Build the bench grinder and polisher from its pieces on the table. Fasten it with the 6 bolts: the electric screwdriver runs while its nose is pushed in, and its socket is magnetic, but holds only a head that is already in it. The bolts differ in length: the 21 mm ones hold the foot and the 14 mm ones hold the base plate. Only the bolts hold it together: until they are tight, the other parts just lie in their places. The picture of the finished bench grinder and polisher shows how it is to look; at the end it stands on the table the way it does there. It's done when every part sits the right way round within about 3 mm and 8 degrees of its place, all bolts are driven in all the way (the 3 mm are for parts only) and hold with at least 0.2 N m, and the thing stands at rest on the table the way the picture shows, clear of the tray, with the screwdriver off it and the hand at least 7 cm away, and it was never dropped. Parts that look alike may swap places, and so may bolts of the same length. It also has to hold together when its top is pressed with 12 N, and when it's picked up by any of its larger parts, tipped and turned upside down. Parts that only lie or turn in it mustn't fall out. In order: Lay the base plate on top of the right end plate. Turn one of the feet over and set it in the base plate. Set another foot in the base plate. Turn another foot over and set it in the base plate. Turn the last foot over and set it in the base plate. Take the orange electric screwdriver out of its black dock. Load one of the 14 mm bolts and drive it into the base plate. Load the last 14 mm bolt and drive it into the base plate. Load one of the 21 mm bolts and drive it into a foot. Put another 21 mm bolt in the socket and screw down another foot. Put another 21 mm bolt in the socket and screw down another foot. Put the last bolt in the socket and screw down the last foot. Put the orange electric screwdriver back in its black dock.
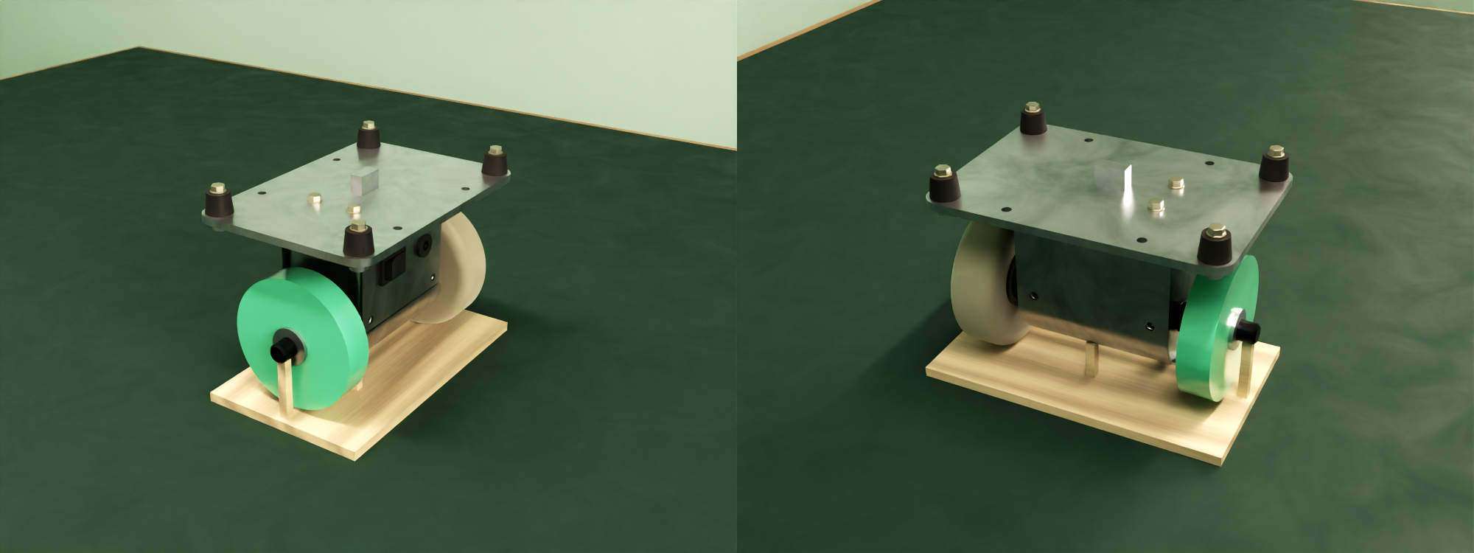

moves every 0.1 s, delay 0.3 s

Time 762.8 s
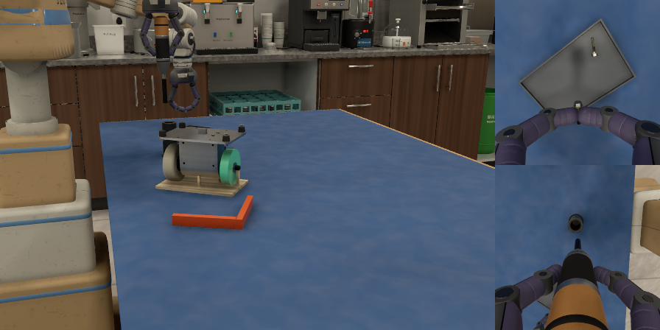C516 R442523612501600501401501484029t500477646i500523646e440436560 L445576683500600501408501460000t500508630i500494631e400490702

L466492479498538501500
L474493477495531499500
L485495473489517495500
L494497471483503493500
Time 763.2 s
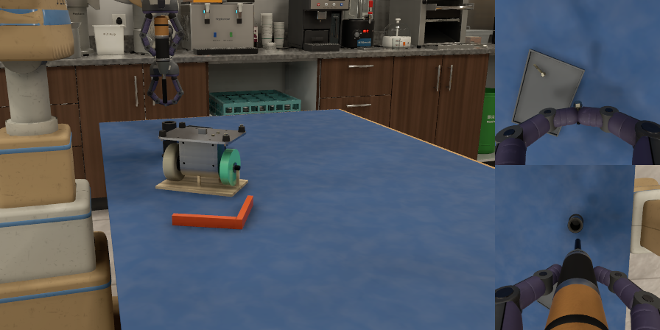C516 R442523612501600501401501484029t500477646i500523646e440436560 L430570675501600501402501518000t500508630i500494631e397478709

L502498469477492492500
L507498467473486492500
L510499466471484493500
L512500465470484494500
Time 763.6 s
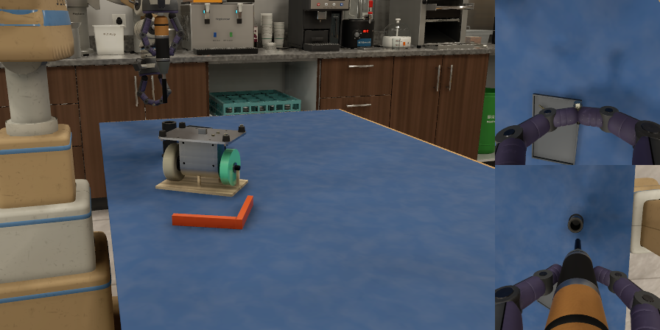C516 R442523612501600501401501484029t500477646i500523646e439437560 L425568664509598483408514535000t500508630i500494631e391479715

L513501464469484495500
L512501464468485497500
L510501465467487498500
L509501465467489499500
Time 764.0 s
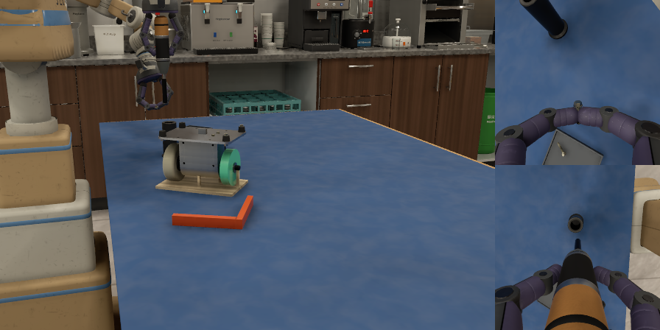C516 R442523612501600501401501484029t500477646i500523646e439437559 L429568650522586453405530509000t500508630i500494631e379489722

L509503465467490499500
L509505464467491500500
L509505464466493501500
L508504467469495502500
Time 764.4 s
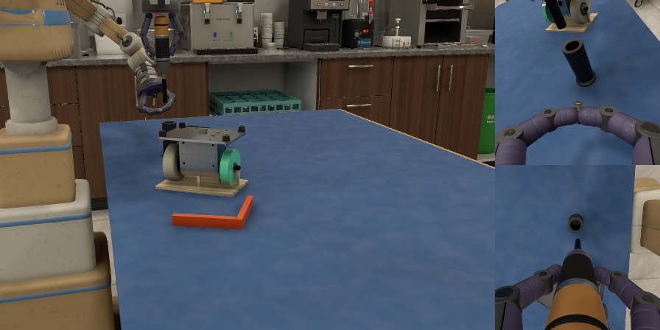C516 R442523612501600501401501484029t500477646i500523646e440437559 L435567633536553423407526474000t500508630i500495631e371503719

L506503470473496502500
L504501477480498501500
L501500487489499501500
L501499493496499501500i500510493
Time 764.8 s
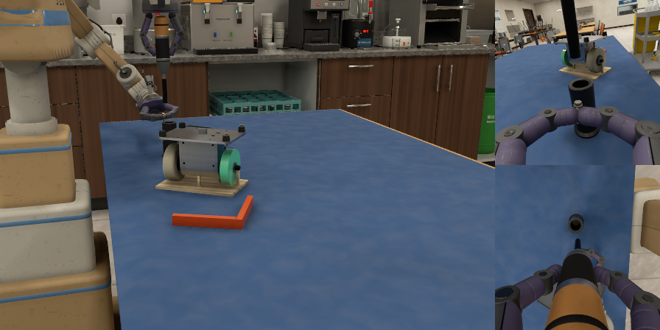C516 R442523612501600501401501484029t500477646i500523646e439437559 L439569620542515411409508458000t500508630i500495631e369521706

L501499495499499500500
L502499494
L503499492
L503499491
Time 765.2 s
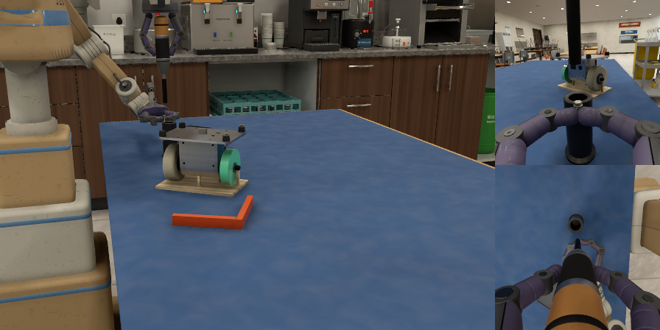C516 R442523612501600501401501484029t500477646i500523646e439437560 L440569615543502410410500457000t500508630i500495631e370528696

L503500494
L502500496
L501499496
L500498496
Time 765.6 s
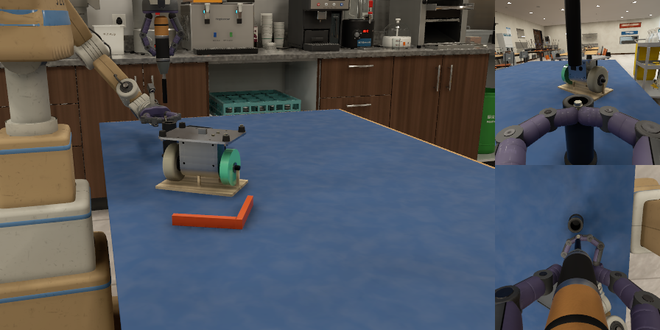C516 R442523612501600501401501484029t500477646i500523646e439437560 L442569612544501410410501456000t500508630i500495631e371528694

hold
L500498497
hold
Lt500496498
Lt500497499i500508495
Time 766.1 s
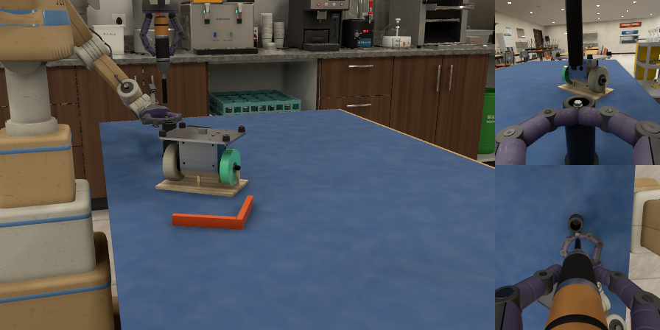C516 R442523612501600500401501484029t500477646i500523646e439437560 L443569611544502410410501456000t500508629i500495630e372529692

Lt500499500i500505496
hold
hold
hold
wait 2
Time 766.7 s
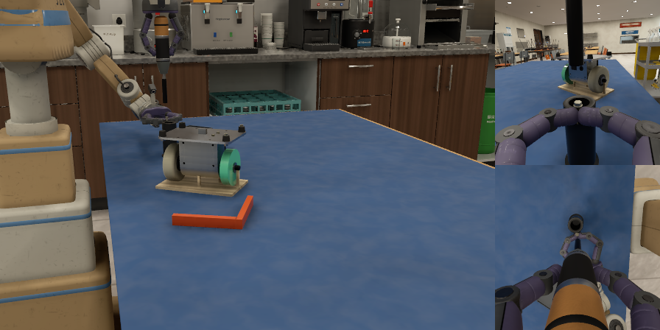C516 R442523612501600501401501484029t500477646i500523646e439437559 L443569611544502410410501456000t500508629i500495630e372529692

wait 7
R499498498
R500500498
R500504497
R500510495e503504501
R499515495
R500513497
R500510498
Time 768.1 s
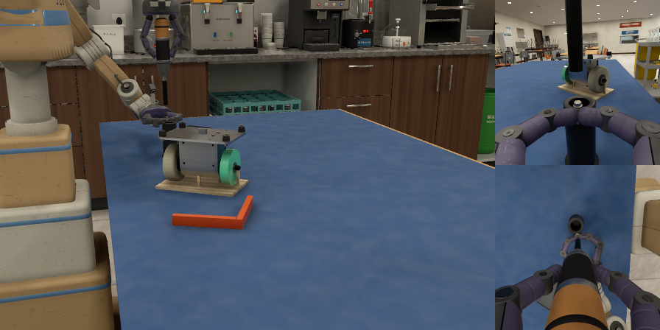C516 R442525612501600500401501484029t500477646i500523646e440437559 L443569611544502410410501456000t500508629i500494630e372529692

R500505499
R499501499 L499498498
hold
hold
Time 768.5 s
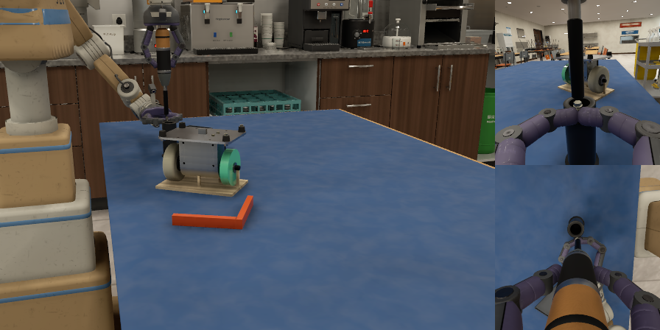C516 R443532611501600500401501484029t500477646i500523646e442440560 L443569611544502410410501456000t500508629i500494630e372528692

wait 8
Li500506496
hold
hold
R499498498
hold
R500499498
R500499498
hold
R499498498
R500498498
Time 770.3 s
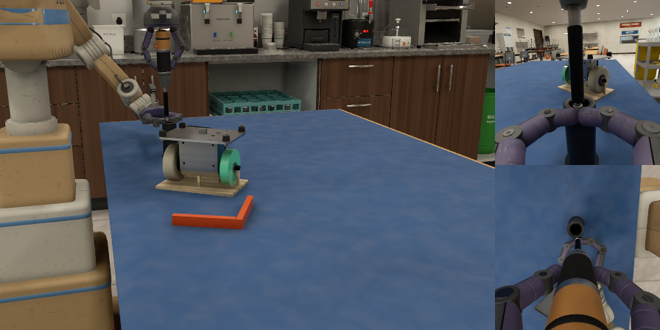C516 R443532611501600501401501484029t500477646i500523646e442441560 L443569611544502410410501456000t500508629i500494630e372528692

hold
hold
R498498499
hold
R498498499
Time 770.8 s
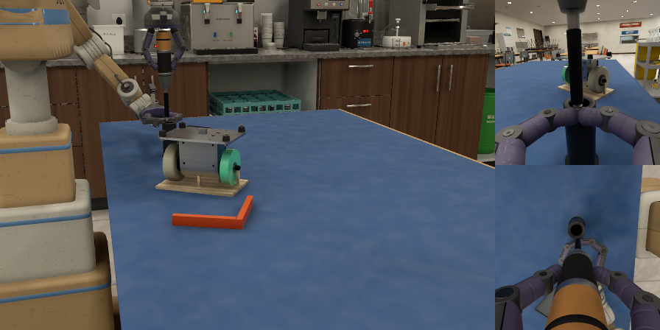C516 R443533611501600501401501484029t500477646i500523646e442441560 L443569611544502410410501456000t500508629i500494630e372528692

R498498498
R498498497
R500497497
hold
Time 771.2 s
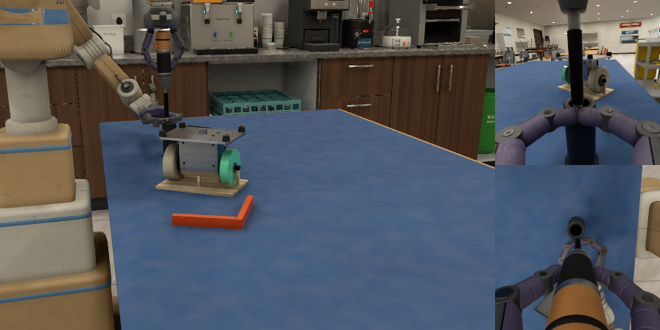C516 R443533611501600500401501484029t500477646i500523646e442441560 L443569611544502410410501456000t500508629i500494630e372528692

R501497498
R500498499
hold
hold
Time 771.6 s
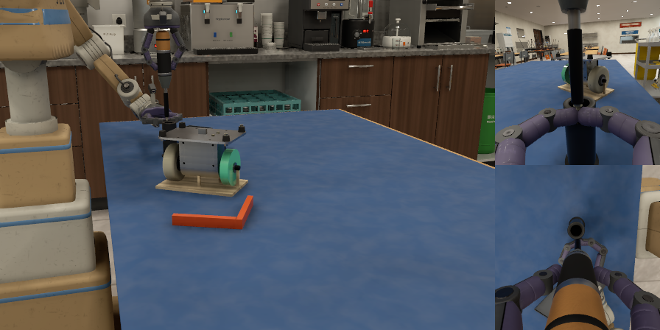C516 R443533611501600501401501484029t500477646i500523646e442441560 L443569611544502410410501456000t500508629i500494630e372528692

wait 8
R498498499
hold
hold
R499498498
hold
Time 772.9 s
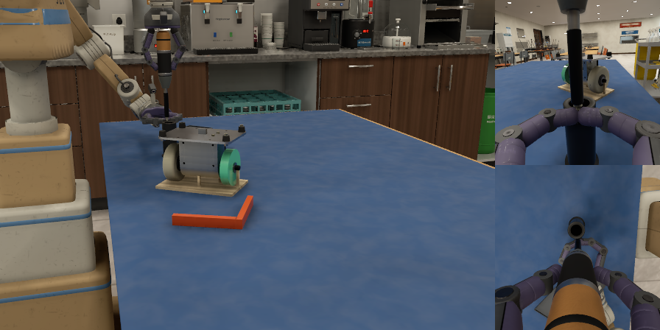C516 R443533611501600501401501484029t500477646i500523646e442442560 L443569611544502410410501456000t500508629i500494630e372528692

hold
hold
hold
hold
hold
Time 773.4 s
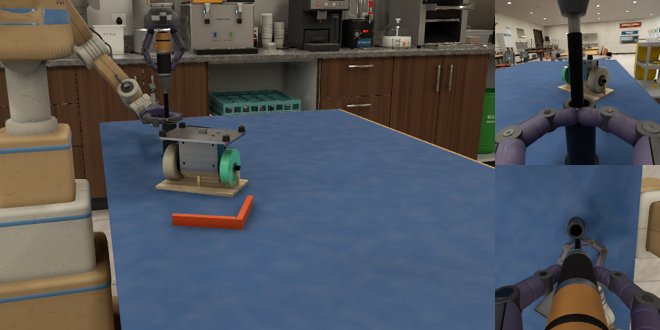C516 R443533611501600500401501484029t500477646i500523646e442442560 L443569611544501410410501456000t500508629i500494630e372528692

hold
R500498498
R500499498
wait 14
L499499499
Li500503498
L499499500t500501500i500499500
L498499500t500503500i500497500
L498499501t500505500i500495500
R499496499 L498499502t500506500i500491500
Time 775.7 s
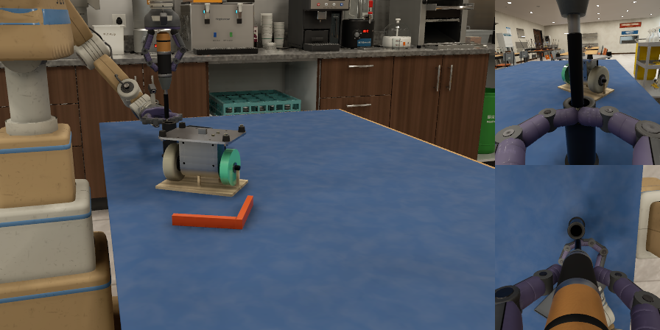C516 R443533611500600501401501484029t500477646i500523646e442442560 L443569611544502410410501456000t500508629i500494630e372528692

R498494499 L497499504i500493500
R498490500 L497498505
R498484500 L496498505t500501501
R499480500499500500500 L497498502
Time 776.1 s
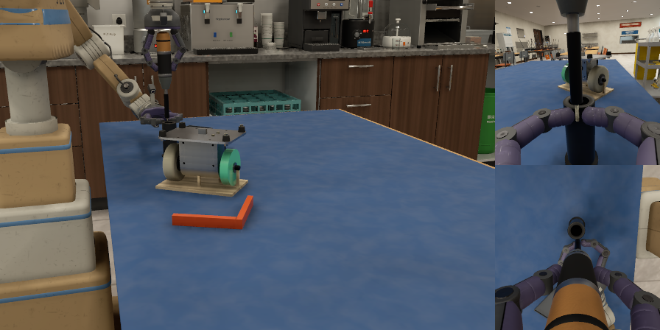C516 R443533611501600501401501484029t500477646i500523646e442442560 L442569612544502410410501456009t500514629i500488630e371528692

R500479499 L498498500
R501482499
R500487499
R499492499
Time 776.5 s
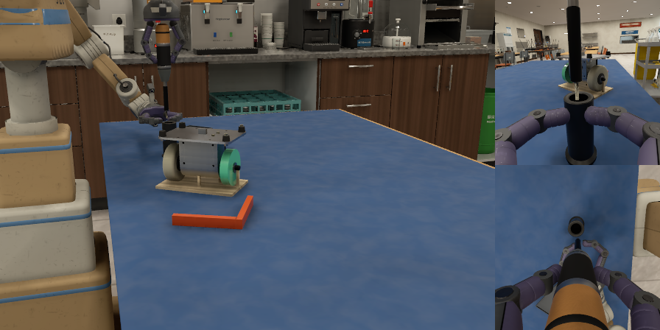C516 R443527611501600500401501484029t500477646i500523646e441439560 L441569614544502410410501456014t500515630i500485630e370528694

R499495499
R499497499
hold
hold
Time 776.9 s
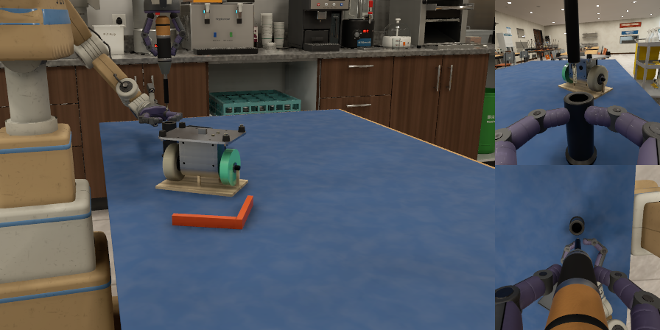C516 R443523611501600500401501484029t500477646i500523646e439436559 L441569614544502410410501456014t500515630i500485630e370528694

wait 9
R499497498
R499497496 L498498500
R500496490 L497498503501500499500
R501495480 L495498509504500498500
R502494471 L493497515510501495500
R503494464 L491496522518502490500e499478532
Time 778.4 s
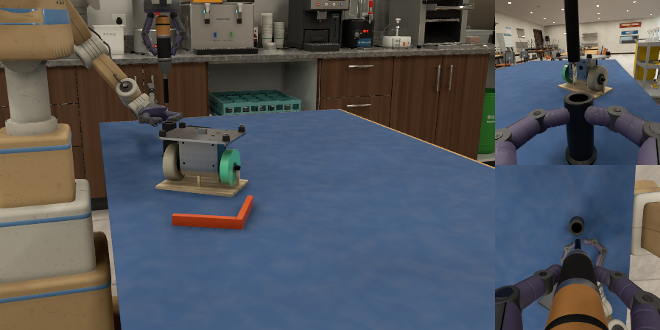C516 R443523611501600500401501484029t500477646i500523646e440436559 L441569614544502410410501456014t500515630i500485630e370528694

R504494461 L490496524525503486500
R504493460e506493463 L490496525530505484500
R504492459 L490496525532508484500
R504492459 L492495525533511484500
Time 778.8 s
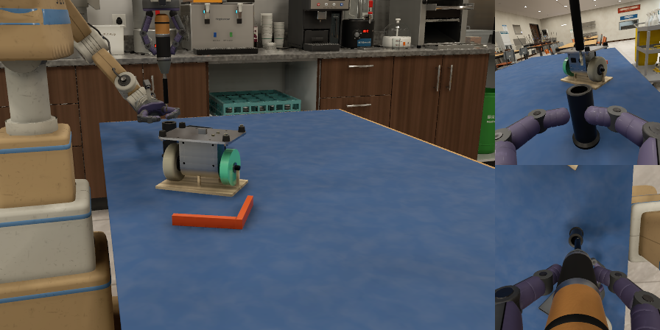C516 R445522600501600500401501484029t500477646i500523646e443434549 L438569620543511411410514458014t500515630i500485630e368523703

R503493459 L493495525533514485500
R502493460 L493496526532516486500
R502492461 L492496526531518487500i500501501
R503492462e492493466 L491496524531520488500e515467508
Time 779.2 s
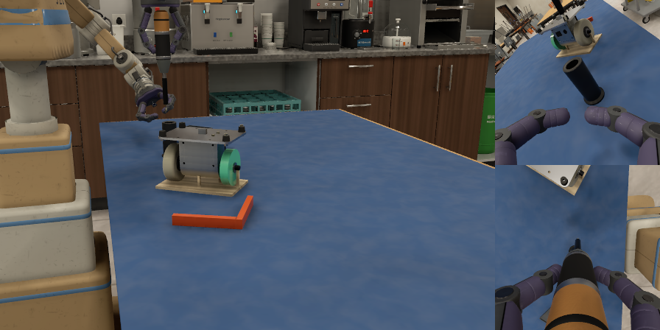C516 R447520584501600500401501484029t500477646i500523646e446432532 L434569631541541419415549482014t500515630i500485630e369508717

R504493463e488490468 L491495522530521490500i500501500
R504493462 L492495524530523491500
R503493462 L493496523528525494500t500499500
R504494461e488502467 L494497523528527496500
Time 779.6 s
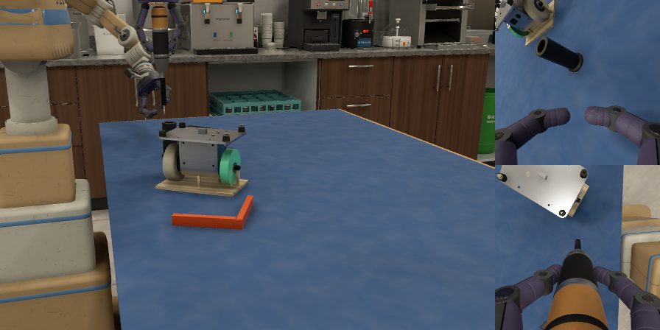C516 R448518569501600500401501484029t500477646i500523646e444431516 L431569641535565432426563522013t500515630i500485631e372495723

R504494461 L494497523527527498500
R504494462e485502470 L493497523526528499500
R503495466e484500475 L492497523525529501500
R502498473 L492497524524531504500
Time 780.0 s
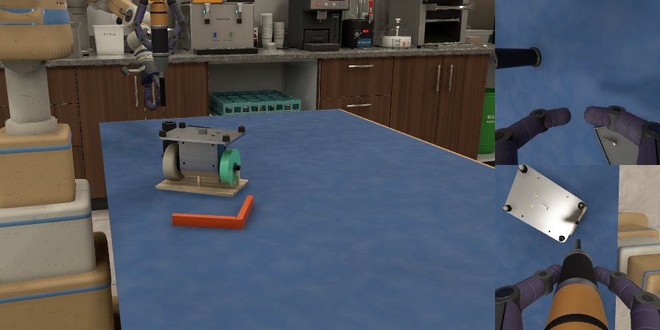C516 R450516553501600500401501484029t500477646i500523646e439430500 L428568653525585454450552569012t500515630i500486631e380483722

R500501482 L497499521521531505500i500501500
R500501491 L507501516517535504500e530485471
R499500498 L518504509512537503500
L529509502507539502500
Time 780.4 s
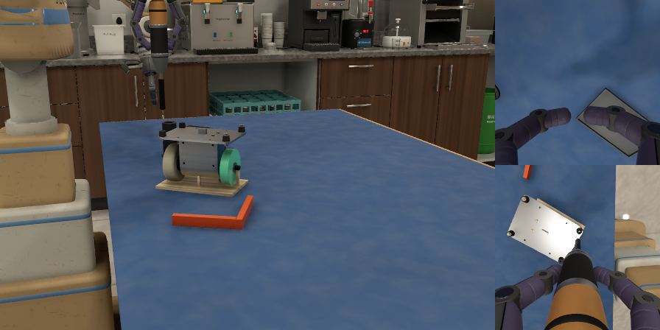C516 R452515537500600500401500484029t500477646i500523646e432431488 L424568666510598484492517598012t500514630i500486631e391475716

L536516497503541501500
L536523497501539500500
L531524497500533499500
L521522498500523499500
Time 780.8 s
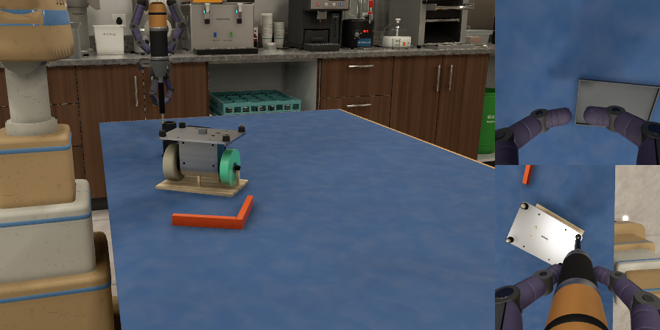C516 R453516534500600500401500484029t500477646i500523646e432433486 L430569672503600499537500593011t500514630i500487630e402471704

L512517498500513499500
L504510499
L500503500499502499500
hold
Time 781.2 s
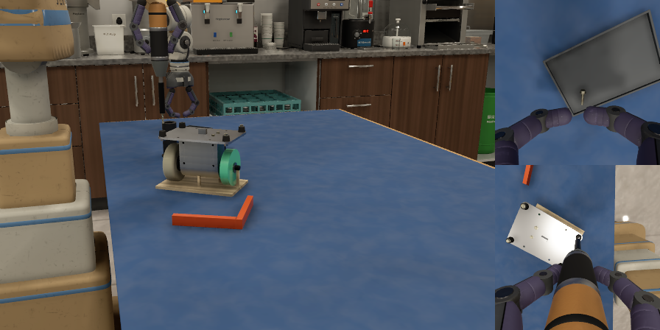C516 R453516534500600500401500484029t500477646i500523646e432433486 L446580671501600500581499559011t500514630i500487630e409476692

hold
hold
hold
hold
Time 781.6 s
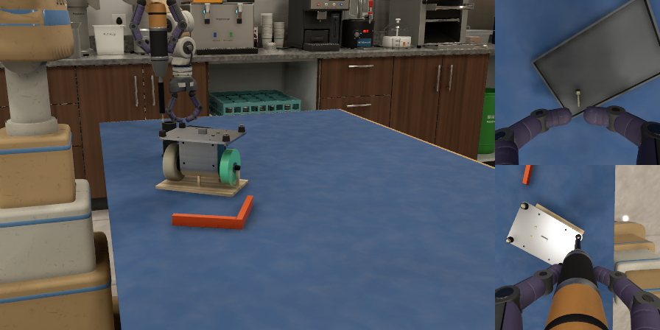C516 R453516534500600500401500484029t500477646i500523646e432433486 L448583671502600499584499554011t500514630i500487630e410478690

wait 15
R498499501
R498501502
R498504502
R497506503e504500504
R497505502
